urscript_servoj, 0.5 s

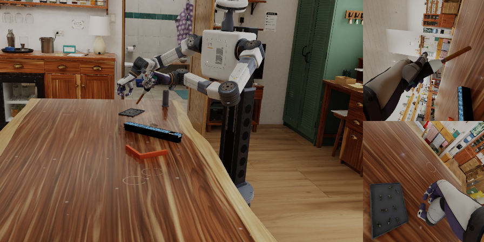R joints 15 61 -24 118 32 -73 54, 509 -361 81, 1 0 -100, 96 -27 1, 2, tips 17 34 106, 18 59 108, 7 43 73, -10 40 65, -21 39 58. L joints 55 19 -81 111 -24 -76 35, 584 -37 194, 82 25 -51, -52 69 -50, 0, tips 64 -96 78, 21 -42 89, 6 -37 81, -11 -34 72, -27 -35 68. Torso joints 663. Base. Camera 1687 1488 574, -64 -72 -28, -76 65 5
servoj([0.2581, 1.0700, -0.4125, 2.0610, 0.5612, -1.2822, 0.9404]) # right
rq_move(249) # right
set_thumb([0.017, 0.034, 0.106]) # right
set_index([0.018, 0.059, 0.108]) # right
set_middle([0.007, 0.043, 0.073]) # right
set_ring([-0.010, 0.040, 0.065]) # right
set_little([-0.021, 0.039, 0.058]) # right
servoj([0.9568, 0.3249, -1.4155, 1.9372, -0.4182, -1.3227, 0.6147]) # left
rq_move(255) # left
set_thumb([0.064, -0.096, 0.078]) # left
set_index([0.021, -0.042, 0.089]) # left
set_middle([0.006, -0.037, 0.081]) # left
set_ring([-0.011, -0.034, 0.072]) # left
set_little([-0.027, -0.035, 0.068]) # left
set_torso([0.663])
set_base([0.000, 0.000, 0.0000])

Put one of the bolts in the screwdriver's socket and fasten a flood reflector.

servoj([0.2298, 1.0405, -0.4353, 2.0248, 0.5217, -1.2491, 0.9477]) # right
rq_move(250) # right
set_thumb([0.018, 0.035, 0.107]) # right
set_index([0.018, 0.060, 0.108]) # right
set_middle([0.007, 0.043, 0.074]) # right
set_ring([-0.010, 0.041, 0.065]) # right
set_little([-0.021, 0.039, 0.059]) # right
servoj([0.9047, 0.3045, -1.4140, 1.9359, -0.4893, -1.3570, 0.6789]) # left
set_thumb([0.065, -0.095, 0.080]) # left
set_index([0.021, -0.040, 0.085]) # left
set_middle([0.006, -0.038, 0.074]) # left
set_ring([-0.011, -0.035, 0.068]) # left
set_little([-0.027, -0.035, 0.066]) # left
